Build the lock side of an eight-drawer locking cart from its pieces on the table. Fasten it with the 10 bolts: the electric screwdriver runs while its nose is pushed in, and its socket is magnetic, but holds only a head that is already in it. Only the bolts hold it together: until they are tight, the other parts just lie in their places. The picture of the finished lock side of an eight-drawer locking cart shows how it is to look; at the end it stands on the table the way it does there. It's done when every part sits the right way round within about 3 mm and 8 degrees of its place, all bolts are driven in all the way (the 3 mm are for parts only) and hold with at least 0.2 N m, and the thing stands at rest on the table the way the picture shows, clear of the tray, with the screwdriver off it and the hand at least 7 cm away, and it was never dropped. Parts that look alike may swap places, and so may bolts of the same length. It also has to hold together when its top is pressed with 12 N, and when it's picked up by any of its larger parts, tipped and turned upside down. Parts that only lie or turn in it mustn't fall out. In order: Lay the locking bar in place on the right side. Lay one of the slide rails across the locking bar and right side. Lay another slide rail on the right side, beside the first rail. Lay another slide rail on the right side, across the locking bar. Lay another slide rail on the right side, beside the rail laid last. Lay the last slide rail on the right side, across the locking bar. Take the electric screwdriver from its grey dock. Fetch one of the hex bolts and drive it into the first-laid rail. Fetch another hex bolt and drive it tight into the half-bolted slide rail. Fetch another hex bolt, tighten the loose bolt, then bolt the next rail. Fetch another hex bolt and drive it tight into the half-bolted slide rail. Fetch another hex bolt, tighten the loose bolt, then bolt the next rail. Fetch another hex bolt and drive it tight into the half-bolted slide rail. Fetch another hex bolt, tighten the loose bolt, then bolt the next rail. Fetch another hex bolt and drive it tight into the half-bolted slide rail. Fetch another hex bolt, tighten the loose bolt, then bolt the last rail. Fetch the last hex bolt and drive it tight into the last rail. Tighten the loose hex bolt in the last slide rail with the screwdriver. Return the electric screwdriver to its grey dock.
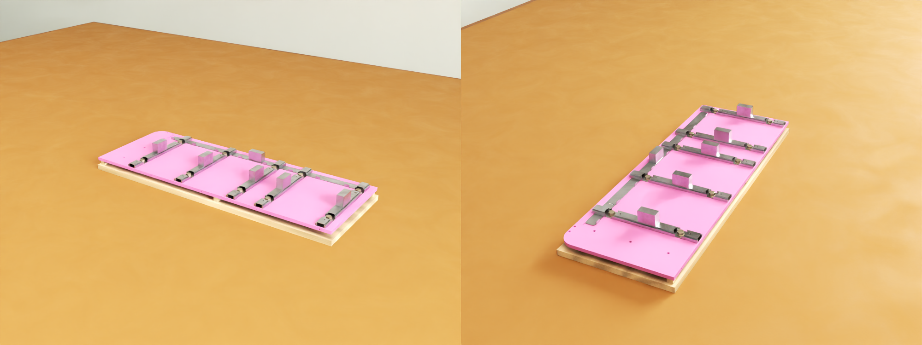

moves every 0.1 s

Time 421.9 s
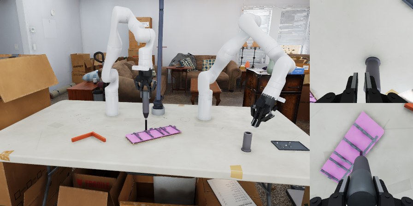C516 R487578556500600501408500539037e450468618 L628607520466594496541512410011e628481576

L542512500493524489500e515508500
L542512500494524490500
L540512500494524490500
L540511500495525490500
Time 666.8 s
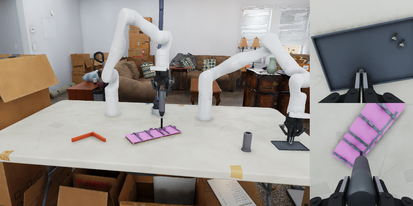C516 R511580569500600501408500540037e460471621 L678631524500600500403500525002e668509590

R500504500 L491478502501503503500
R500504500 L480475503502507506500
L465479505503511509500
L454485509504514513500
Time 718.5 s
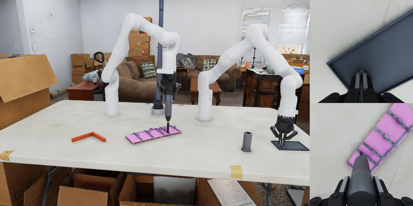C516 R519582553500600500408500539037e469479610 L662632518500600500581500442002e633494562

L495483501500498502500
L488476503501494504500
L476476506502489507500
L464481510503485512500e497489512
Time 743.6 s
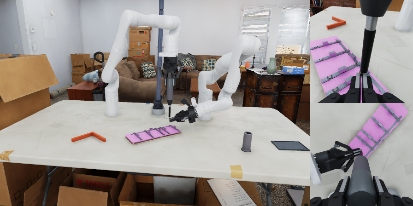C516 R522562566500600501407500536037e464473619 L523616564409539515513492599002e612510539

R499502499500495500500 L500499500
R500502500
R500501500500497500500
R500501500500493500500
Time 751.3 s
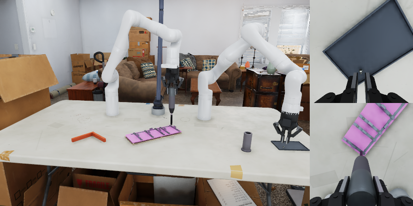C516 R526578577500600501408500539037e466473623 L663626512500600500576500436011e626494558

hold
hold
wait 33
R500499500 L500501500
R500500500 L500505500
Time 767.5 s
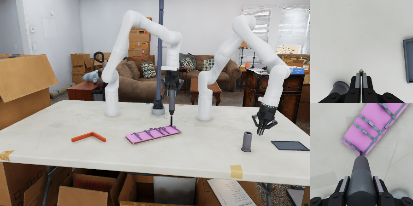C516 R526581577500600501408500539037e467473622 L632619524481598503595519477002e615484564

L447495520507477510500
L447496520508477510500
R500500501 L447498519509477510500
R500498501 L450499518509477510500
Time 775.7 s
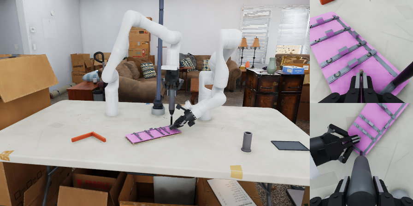C516 R526581577500600500408500539037e467473623 L523628562421561512515500599002e589502540

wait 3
R500499500
R500495500
R500490500
R500480499
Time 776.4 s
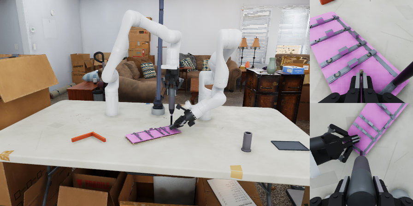C516 R526578577500600501408500539037e466473623 L523628562421561512515500599002e589502540

R501470498
R500461499 L500503500
R500452499 L500500500
R498449495 L499497500500500501500
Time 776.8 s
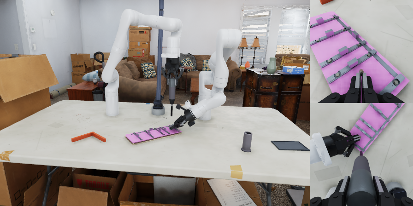C516 R526561577500600501408500539037e463471624 L523628562422561512515499599002e589502540

R496452488 L499492500501500503500
R493469478e503503492 L499486500502500508500
R491489472 L499481499503500513500
R492504475 L498476501504500518500
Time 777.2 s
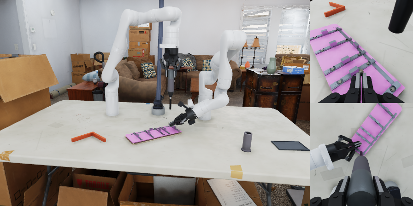C516 R522552568500600501408500539037e464472621 L523621562414550514515498599002e594504539

R495505485 L498472501505499522500
R499502494 L499473501504499521500
R499501498 L500477500504500518500
L500483500503500514500
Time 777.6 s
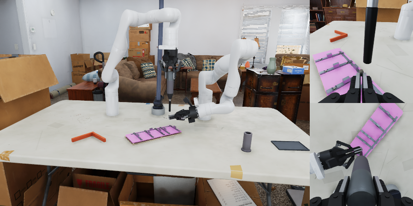C516 R522553565500600501408500539037e464473619 L522611563404525515515496599002e607514535

L500490500502500509500
R500498500 L500495500501500505500
hold
hold
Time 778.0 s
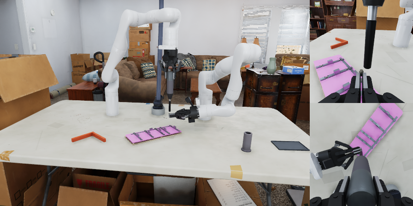C516 R522553565500600501408500539037e464473619 L522609562403518515515496599002e611519533

L500500501
hold
hold
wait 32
R500500499
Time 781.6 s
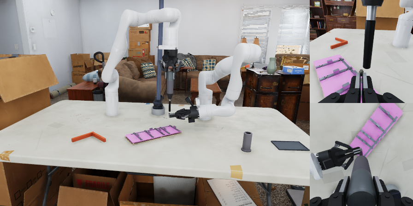C516 R522553565500600501408500539037e464473619 L522609563403518515515496599002e611519533

R499501496
R498503495
R497503496
R499503499 L500499500
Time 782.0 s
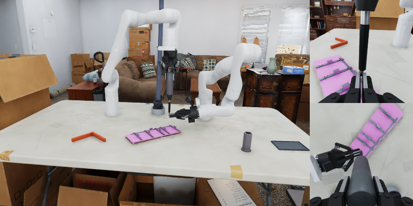C516 R521554564500600501408500539037e464473618 L522609563403518515515496599002e611519533

R500502500
R500501500500497500500
R500501500500493500500
R500500500500490500500
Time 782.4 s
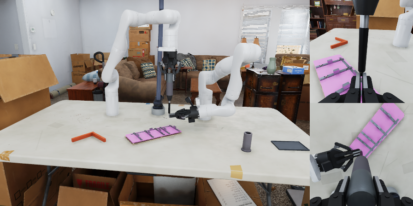C516 R521555563500600501406500535037e464473618 L523609563403519515515496599002e611519533

R500500500500488500500
R500500500500488500500
R500500500500489500500
R500500500500491500500
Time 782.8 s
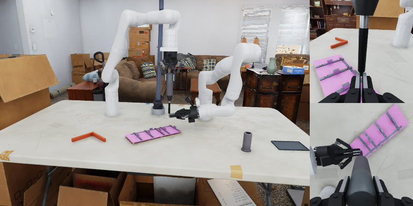C516 R521555564500600500402500521037e463473617 L522609563403519515515496599002e611518533

R500500500
hold
hold
hold
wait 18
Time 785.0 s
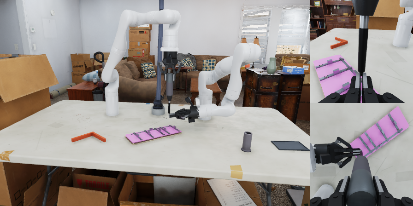C516 R521555564500600501401500515037e463473617 L522609563403519515515496599002e611518533

R500500500500493500500
R500500500500483500500
R500500499500478500500
R500500499500476500500
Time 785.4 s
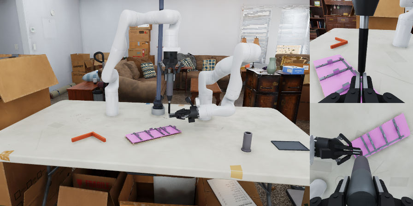C516 R521555564500600500400500495037e462473616 L522609563403519515515496599002e611518533

R500500499501476500500
R500499500500477500500
R500499500500483500500
R500500500
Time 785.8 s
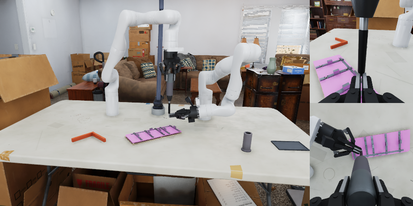C516 R521555564499600501407500464037e461473615 L522609563403519515515496599001e611519533

hold
hold
hold
hold
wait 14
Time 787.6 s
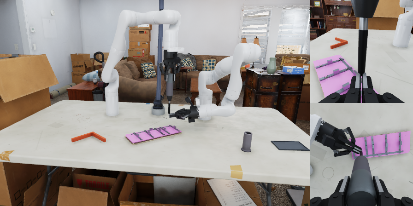C516 R521556564499600501407500463037e461473614 L522609563403519515515496599001e611518533

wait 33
L500500500500500500514
L500500500500500500504
hold
hold
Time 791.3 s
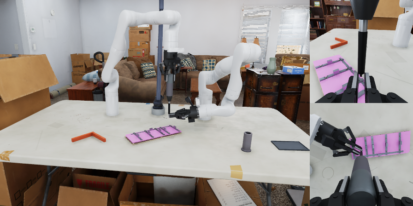C516 R521556564499600501407500464037e461473614 L522609563403519515515496599009e611518533

L503500499
L508499498
L515498497497501500500
L522496496492502500500
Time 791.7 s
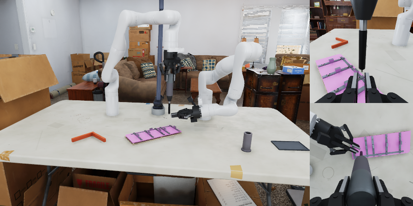C516 R521556564499600501407500463037e461473614 L527608562403519516516499599010e613517534

L522496495485504500500
L515498496479507501500
L506499498475509501500
L501500499474509501500e504490508
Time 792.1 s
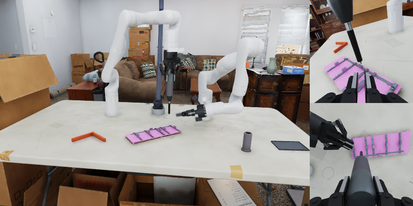C516 R521556564499600501407500463037e461473614 L532607561404523518525529592010e617512539

L498501498474509501500
L497501498474509501500
L497501499474509502500
L497501499474510502500
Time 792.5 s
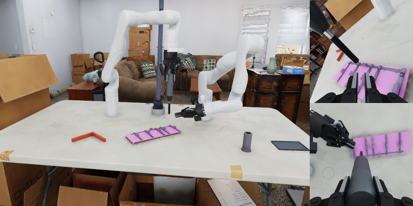C516 R521556564499600501407500463037e461473614 L531608560406527521533558574010e617509541

L497502497475510502500
L496501497475511502500
L497502498475511502500
L498500499475511503500e502493506
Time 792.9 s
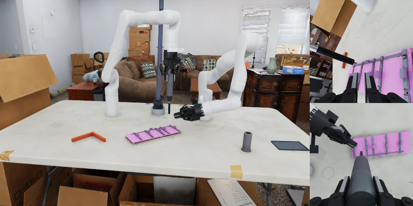C516 R521556564499600501407500463037e461473614 L530608560408532524540581542010e616506543

L498501498475511503500
L498501498475512503500
L497501499476512503500
L497500499476512503500
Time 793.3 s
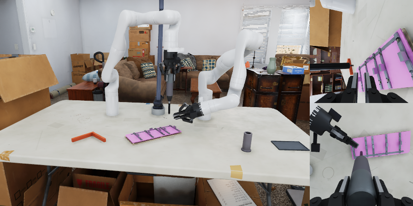C516 R521556564499600501407500463037e461473614 L529609559411537527539592504010e617504545

L497501499476513504500e503496504
L497501498476513504500
L497501498477513504500
L497500498477514505500
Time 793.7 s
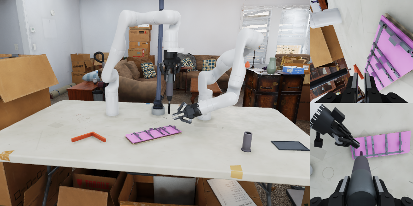C516 R521556564499600501407500463037e461473614 L528610558414542530528587461010e618502546

L498501498477514505500
L498501499477514505500
L498501498477514505500
L498501498478515506500
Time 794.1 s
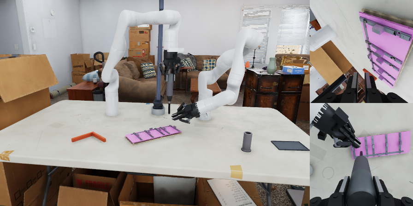C516 R521556564499600501407500463037e461473614 L527610558417545534510570430010e618502547

L497501498478515506500
L497502499478515506500e505502500
L497501498478515507500
L498501498479515507500
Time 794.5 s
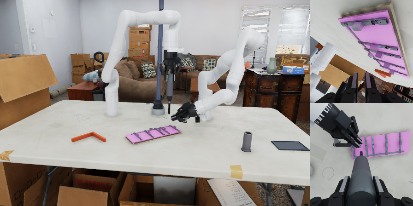C516 R521556564499600501407500463037e461473614 L526611557421548537486544411010e620503547

L497501498479516507500
L497501499479516507500
L497501499480517507500
L497501499480517507500
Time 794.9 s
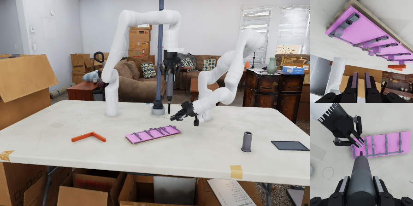C516 R521556564499600501407500463037e461473614 L525612556425552541461514409010e620503546

L497501498480517508500
L497501499480517509500
L498502498481517509500
L497501498481517509500
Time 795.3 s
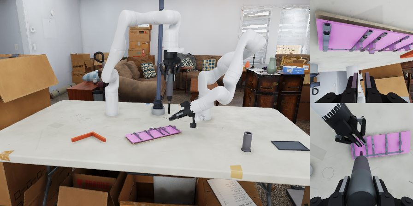C516 R521556564499600501407500463037e461473614 L523612555428554544439483422010e620505545

L497501499481518509500
L497501499481518509500e504508496
L497501499482518510500
L497501498483518510500
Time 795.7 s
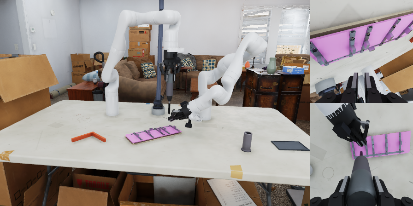C516 R521556564499600501407500463037e461473614 L522613554432556547427455449010e622509543

L497500498483518510500
L497501499483518510500
L497501498483518511500
L497501498483519511500
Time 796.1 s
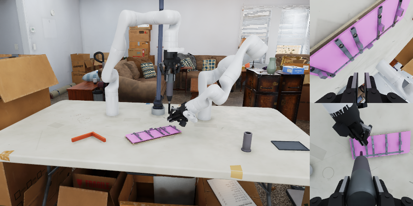C516 R521556564499600501407500463037e461473614 L520613553437558551426435483010e622512541

L497501498484519511500
L497501499484519512500
L497502498485519512500
L497501498485519512500
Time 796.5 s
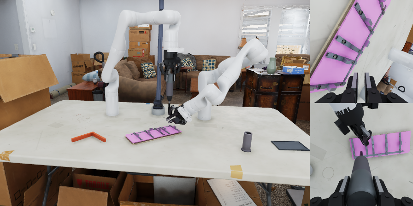C516 R521556564499600501407500463037e461473614 L519613552441560554439423518010e622517538

L497500498485520512500
L498501499485520513500
R500496500 L497501499486520513500
R501493500500502500500 L497502499487519513500
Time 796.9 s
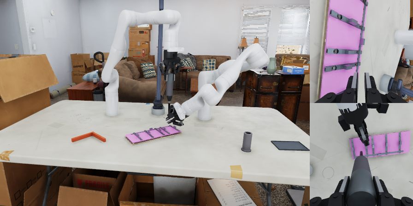C516 R521555564499600501407500463037e461473614 L518614552445561558461421546010e622523535

R504494499500506500500 L497501499487520513500
R508501499500512500500 L498502499487520513500
R511511499500519500500 L496501498487520514500
R514517499500524500500 L497501498488520514500e499521492
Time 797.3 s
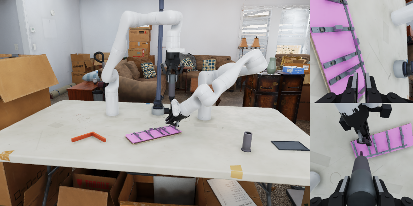C516 R524557563500600501401500484037e464475614 L516614551451562561497428570010e621529532

R514520498500526500500 L497500498488520514500
R515522498500526500500 L497501499489520515500
R514522496499526500500 L497502498489520515500
R514521497500525500500 L497502499489520515500
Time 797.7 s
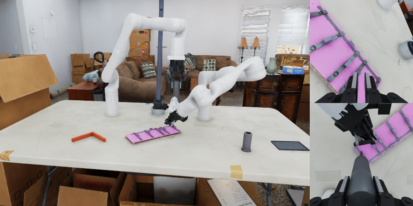C516 R531567562500600501403500522037e470478613 L515614551456562565533444576010e620538528

R512522497500520500500 L497501499490520515500
R508522497500513500500 L497501498490520515500
R505520499500507500500 L497501498490520516500
R502515500 L497501498491520516500
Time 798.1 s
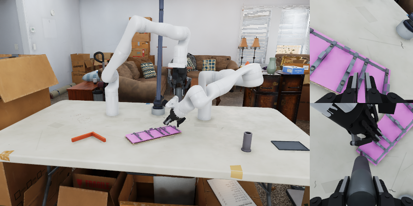C516 R534576561500600501408500539037e476482612 L514614550461562568565466568010e617545526

R500508501 L498501499491520516500
R500502501 L497500498491521516500
L497501499492521517500
L497501499493520517500
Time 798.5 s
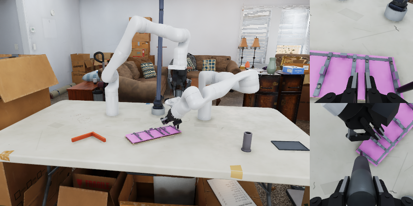C516 R534578561500600501408500539037e476482612 L513615550466562571588493548010e613553523

L498501499493519516500
L497500499494517514500e489516496
L498501499495513511500
L498501499497509507500
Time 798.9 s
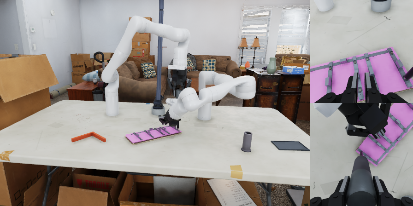C516 R534578561500600501408500539037e476482612 L512615549471561573595514527010e609559522

L499500499498505504500
hold
hold
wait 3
R500499500
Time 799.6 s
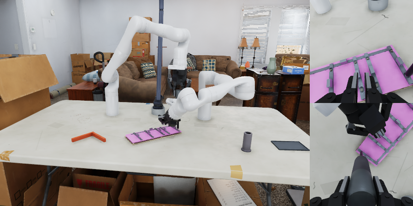C516 R534578561500600501408500539037e476482612 L512615549471562573596516524010e608560521

hold
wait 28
R500500500
R500501501
R501502501
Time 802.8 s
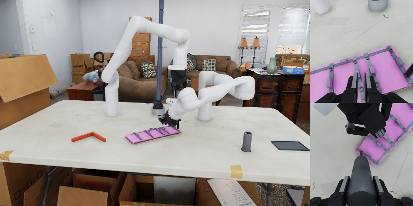C516 R534579561500600501408500539037e476482612 L512615549471562573596516524010e608560521

R501502501
R501502501
R500501500
R500500500
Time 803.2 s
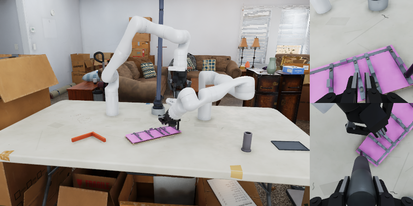C516 R534580561500600501408500539037e476482612 L512615549471562573596516524010e608560521

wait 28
R500499500
hold
R500500500
R500501500
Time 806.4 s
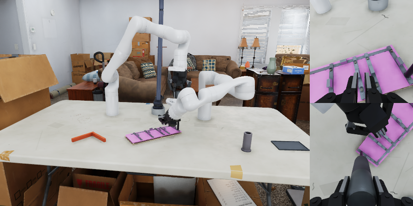C516 R534580561500600501408500539037e476482612 L512615549471562573596516524010e608560521

R500501500
R500501500
hold
hold
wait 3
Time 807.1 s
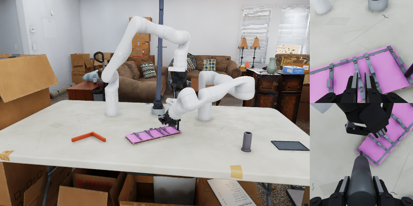C516 R534580561500600501408500539037e476482612 L512615549471562573596516524010e608560521

hold
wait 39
R500502500 L500501501
R500503500 L500501501500500500496
R500504500 L500501502
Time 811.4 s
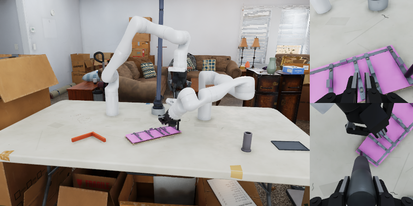C516 R534581561500600501408500539037e476482612 L512615549471562573596516524010e608560521

R500505500 L499501502
R500506500 L499502503
R500506500 L499503503
L499503504
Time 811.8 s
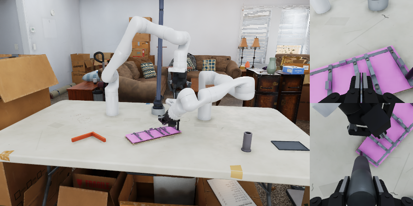C516 R534581561500600501408500539037e477483612 L512616551471562573596516524002e608560521

R500505501 L498503504
L498504505
L498505506
R500505501 L497506507
